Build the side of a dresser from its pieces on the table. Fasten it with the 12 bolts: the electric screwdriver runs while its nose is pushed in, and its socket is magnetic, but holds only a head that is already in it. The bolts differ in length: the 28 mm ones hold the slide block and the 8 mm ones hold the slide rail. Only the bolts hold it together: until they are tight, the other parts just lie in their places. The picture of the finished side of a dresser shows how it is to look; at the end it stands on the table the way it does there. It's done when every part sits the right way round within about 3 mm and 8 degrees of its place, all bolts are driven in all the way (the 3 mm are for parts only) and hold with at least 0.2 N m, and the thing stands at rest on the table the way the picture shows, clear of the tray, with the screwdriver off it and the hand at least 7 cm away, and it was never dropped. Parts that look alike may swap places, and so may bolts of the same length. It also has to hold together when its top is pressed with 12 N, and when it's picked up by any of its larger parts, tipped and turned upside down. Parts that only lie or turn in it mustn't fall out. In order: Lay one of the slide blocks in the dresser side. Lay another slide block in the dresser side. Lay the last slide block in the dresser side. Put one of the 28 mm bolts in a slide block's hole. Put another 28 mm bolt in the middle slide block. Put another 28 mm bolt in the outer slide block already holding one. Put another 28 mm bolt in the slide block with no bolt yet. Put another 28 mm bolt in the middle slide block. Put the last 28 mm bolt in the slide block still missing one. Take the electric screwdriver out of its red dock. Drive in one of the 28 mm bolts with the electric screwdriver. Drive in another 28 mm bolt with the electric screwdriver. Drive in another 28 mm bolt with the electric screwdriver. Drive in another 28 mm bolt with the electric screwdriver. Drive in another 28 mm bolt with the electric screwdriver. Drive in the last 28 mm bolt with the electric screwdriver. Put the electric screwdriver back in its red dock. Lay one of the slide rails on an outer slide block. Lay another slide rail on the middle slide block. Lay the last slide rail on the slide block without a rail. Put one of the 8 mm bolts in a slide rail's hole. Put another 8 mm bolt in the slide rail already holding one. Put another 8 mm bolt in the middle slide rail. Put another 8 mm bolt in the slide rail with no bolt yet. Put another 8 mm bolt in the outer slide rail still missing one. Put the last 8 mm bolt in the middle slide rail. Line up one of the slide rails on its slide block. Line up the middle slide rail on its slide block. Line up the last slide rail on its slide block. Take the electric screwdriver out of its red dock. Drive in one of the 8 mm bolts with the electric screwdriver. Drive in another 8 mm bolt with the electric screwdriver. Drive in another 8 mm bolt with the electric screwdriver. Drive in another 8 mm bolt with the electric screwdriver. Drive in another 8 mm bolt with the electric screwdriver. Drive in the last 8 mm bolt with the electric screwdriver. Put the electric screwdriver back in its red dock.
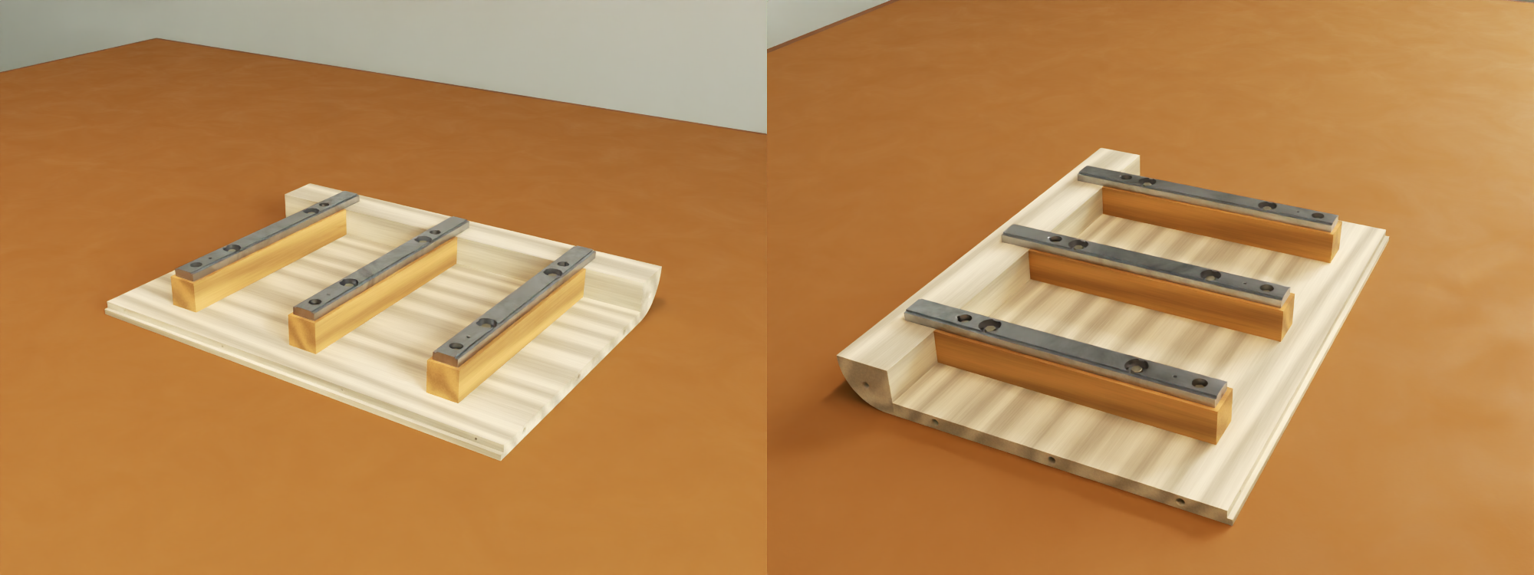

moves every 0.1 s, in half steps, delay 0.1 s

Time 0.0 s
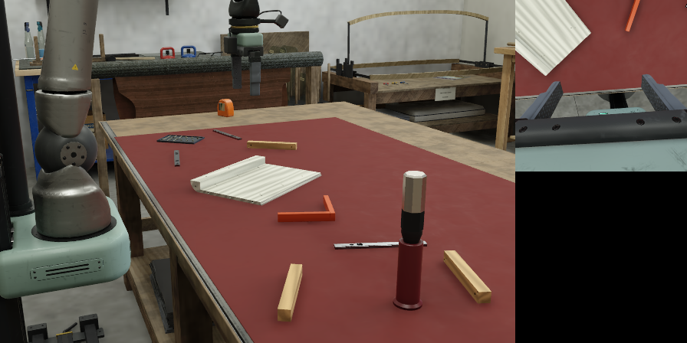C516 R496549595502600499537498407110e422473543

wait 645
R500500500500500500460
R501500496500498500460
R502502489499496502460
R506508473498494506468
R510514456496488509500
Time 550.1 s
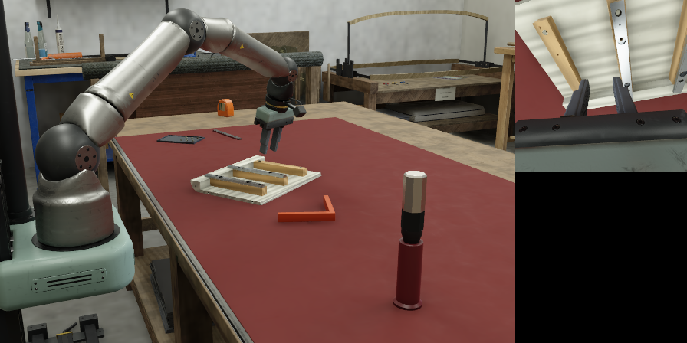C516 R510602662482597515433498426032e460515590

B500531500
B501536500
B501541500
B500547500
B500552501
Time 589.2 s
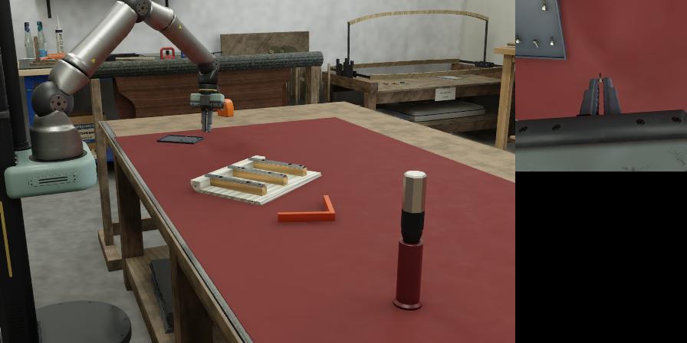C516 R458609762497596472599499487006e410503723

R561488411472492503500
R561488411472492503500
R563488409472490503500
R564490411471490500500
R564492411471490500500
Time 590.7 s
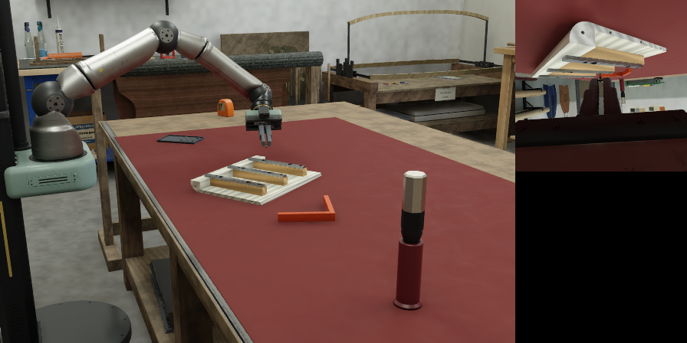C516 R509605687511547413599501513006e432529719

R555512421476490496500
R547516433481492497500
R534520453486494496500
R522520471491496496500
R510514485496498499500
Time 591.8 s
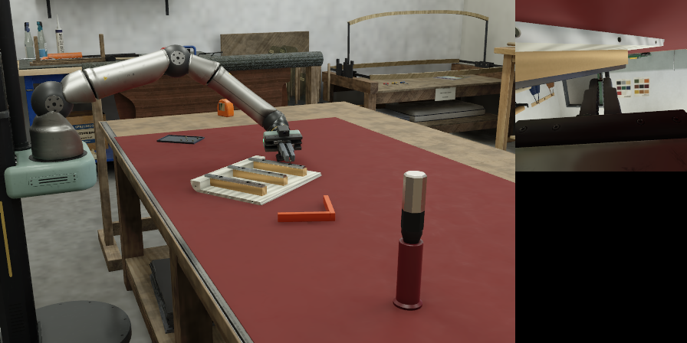C516 R523610667519529406598501520006e439543716

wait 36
R500502500
R500504500
R500506500
R500506500
R500506500
R500504500
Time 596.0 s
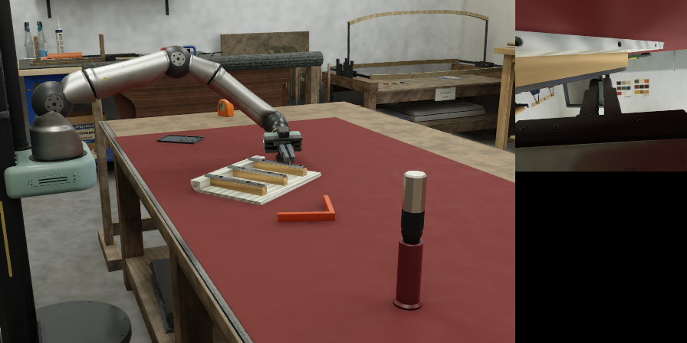C516 R523611667519529406598501520006e439544716

R500504500
hold
hold
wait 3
R500500500500500500514
R500500500500500500506
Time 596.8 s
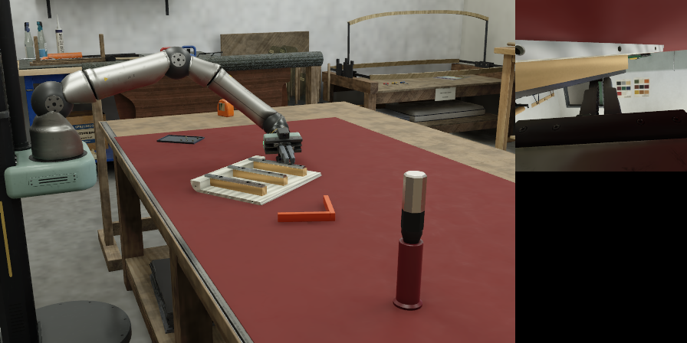C516 R523612667519529406598501520006e439545716

hold
hold
R500500500500500500506
R500496500
R500492500
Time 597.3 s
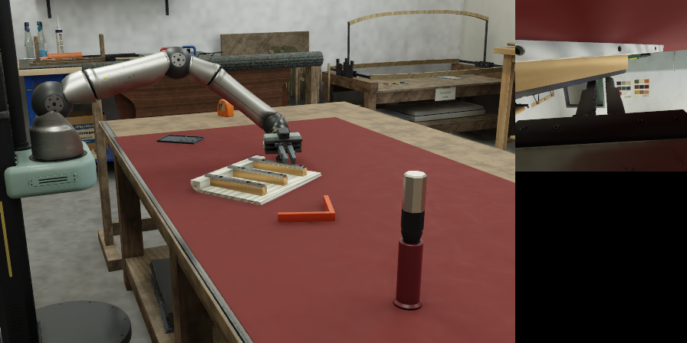C516 R523612667519529406598501520018e439544716

R500490500
R500490500
R500492500
hold
hold
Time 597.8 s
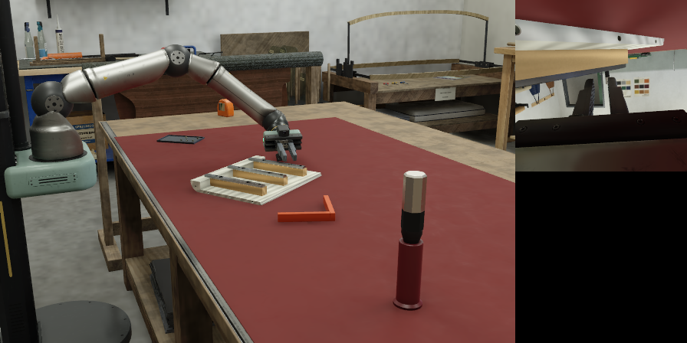C516 R523610667519529406598501520018e439543716

hold
hold
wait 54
R499498502
R499496502
R496494507
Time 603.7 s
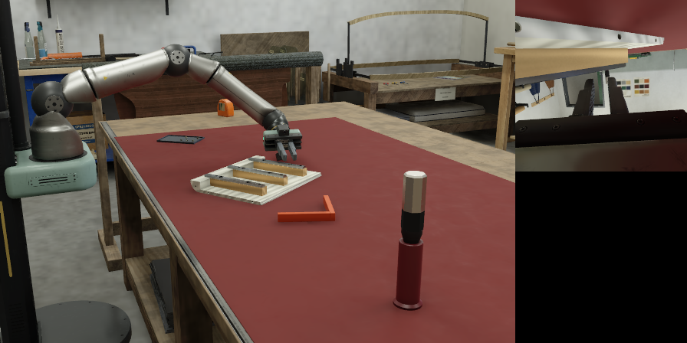C516 R522609667519529406598501520018e439542716

R486490517504502501500
R476484532511504502492
R461482551518508502500
R448486571522510503500
R439488584524512504500
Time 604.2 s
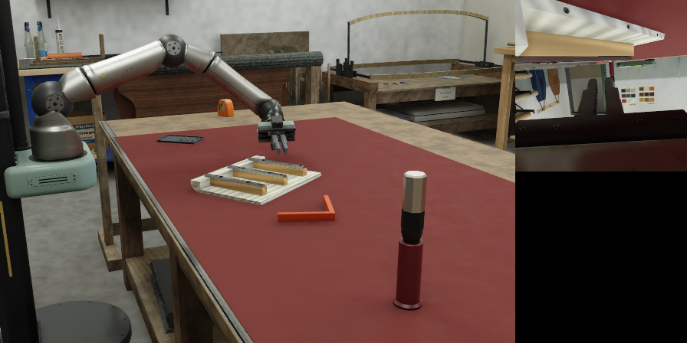C516 R514606679514540409599501515010e434532719

R434492588527512503500
R431496589528512502500
R431498589528514502500
R433502590527514503500e476462501
R434504588528514502500
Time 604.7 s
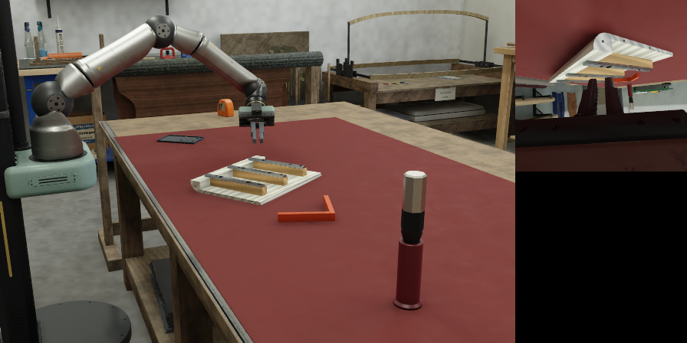C516 R496604704503562421600500504010e426519721

R432504587529514500500
R433504590529514500500
R433506590527514499500
R433510590527512499500
R431510589528512497500
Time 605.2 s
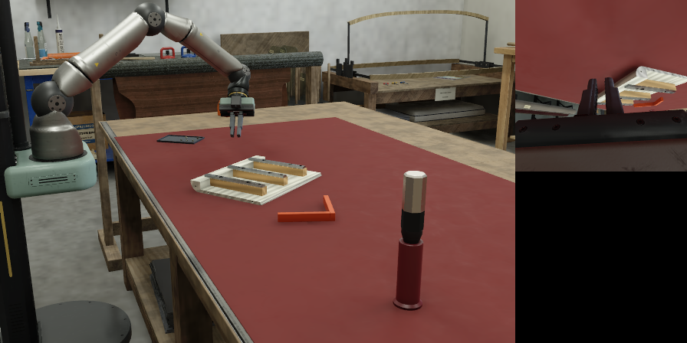C516 R478606729496580440600499492010e418510722

R431510589528514497500
R434510588528514497500
R434512588528512497500
R434512588528512494500
R433514590528512494500
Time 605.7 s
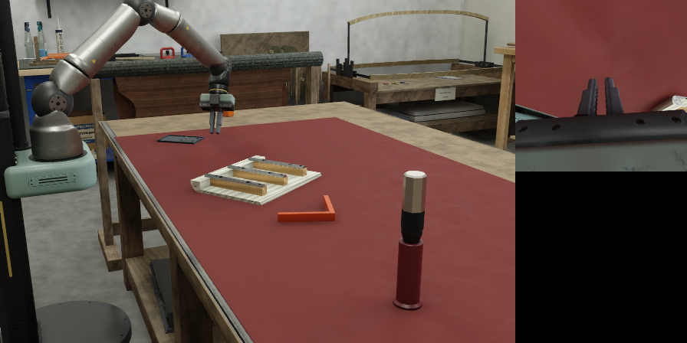C516 R460608753494593463598499480010e410503723

R433516590526512493500
R435520584526512493500
R439524577523510494500
R450528565519510496500
R465526549515506496500
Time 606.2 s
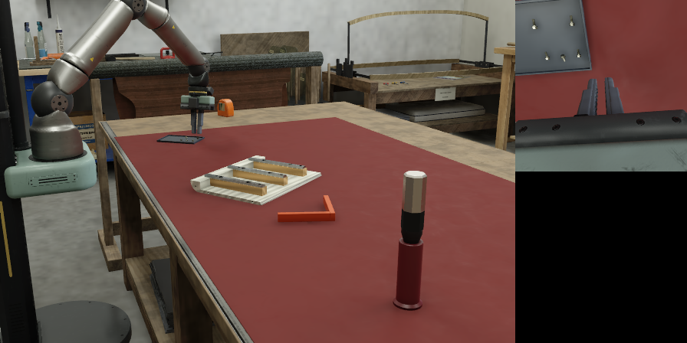C516 R443614776497599485595498470010e404500727

R480522530509504497500
R489514512506502499500
R496508502
hold
R502502501
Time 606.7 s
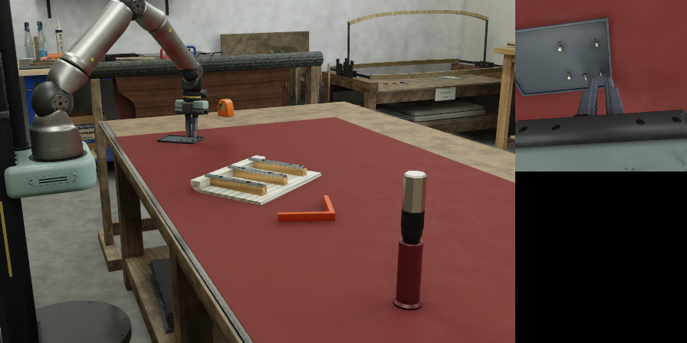C516 R440617780498599490595498468010e403501728

hold
hold
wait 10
R498502499500502500500
R497506501500506500500
R499510502500508500500
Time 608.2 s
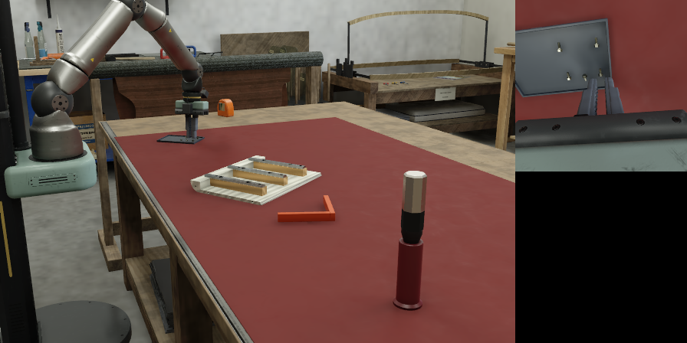C516 R440618780498599490594498466010e404501728

R499512502500508500500
R497510501500508500500
R497506501500510500500
R497502501500514500500
R497500501500520500500
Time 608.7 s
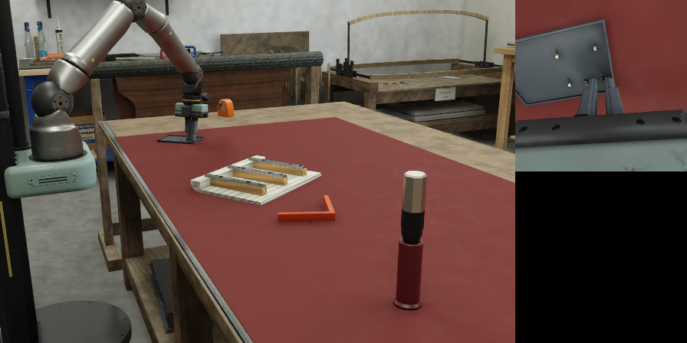C516 R440620780497599490590498457010e404502730

R497500501500520500500
R499502502500514500500
R499504502
hold
R500502500
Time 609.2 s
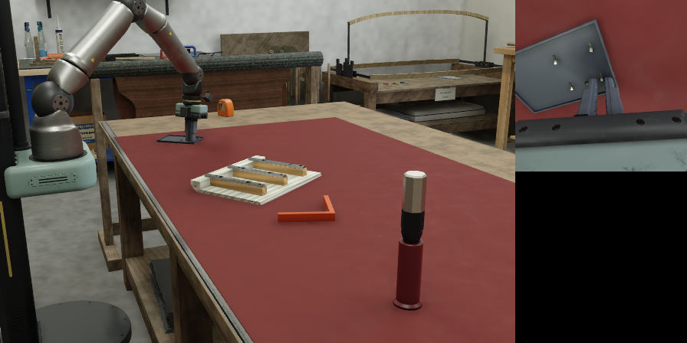C516 R439621780496599490585498448010e403502730

hold
hold
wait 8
R500500500500500500490
hold
hold
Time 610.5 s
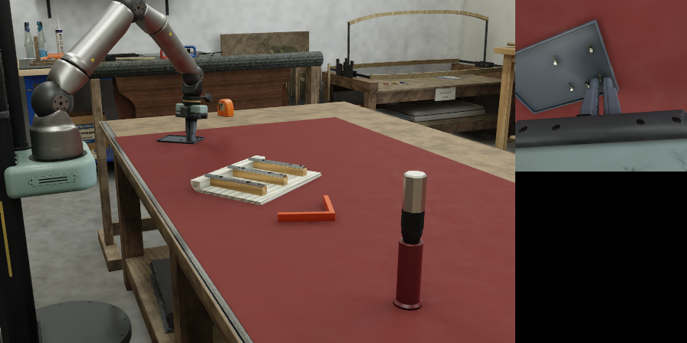C516 R439621780496599490585498448006e404502730

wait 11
R500498500
R500494500
R502486497499500502500
R507478490496498502500
R514472476492494504500
R524470461487488508500
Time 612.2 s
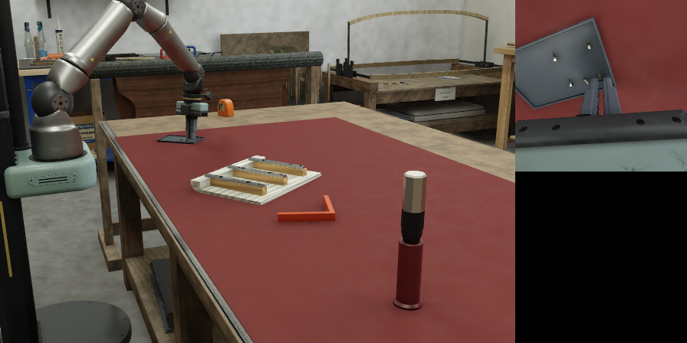C516 R440617779495599488586498449006e403501728

R538470443481482511500
R545472432475480512500
R550478425473478511500
R552480422473478511500
R552482422472478510500
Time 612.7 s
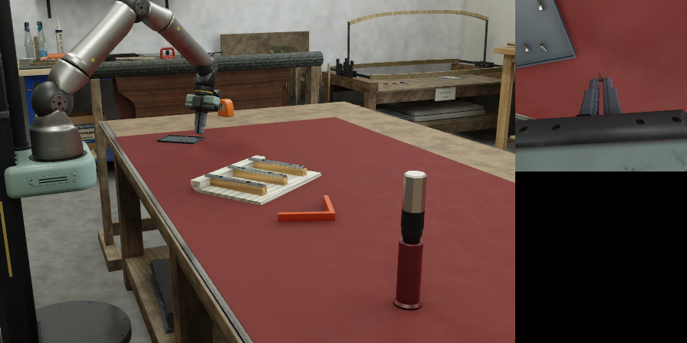C516 R451610761489594467594499465006e409504726

R551486423470478509500
R551488423469476506500
R552488422469476506500
R551490423471476504500
R553492424470476502500
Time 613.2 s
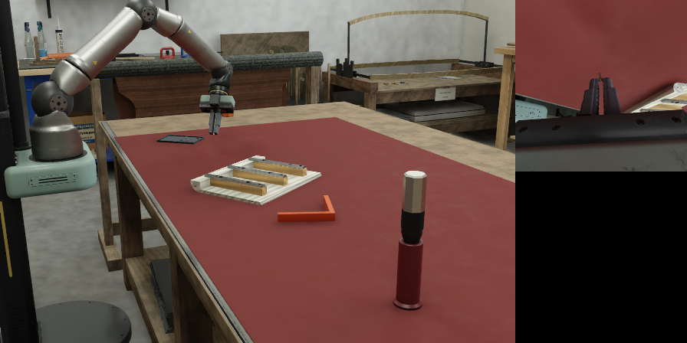C516 R465607739492580441599500487006e414509726

R553490424470476502500
R553492424470478502500
R552494422469478499500
R553494424471476497500
R553494424471476497500
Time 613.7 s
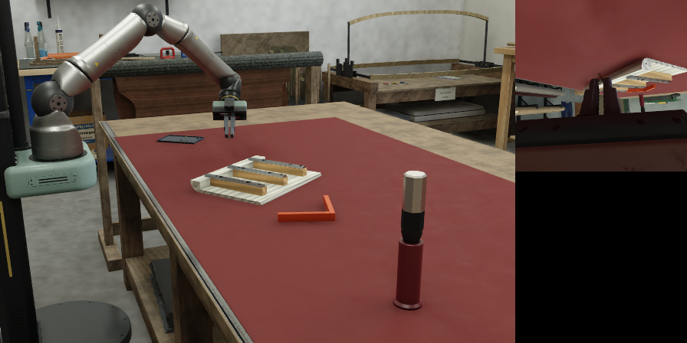C516 R479605717506561421600501508006e418513727

R554498423470476494500
R554498423471476493500
R553500424471476493500
R553502424472476491500
R549508427472476491500
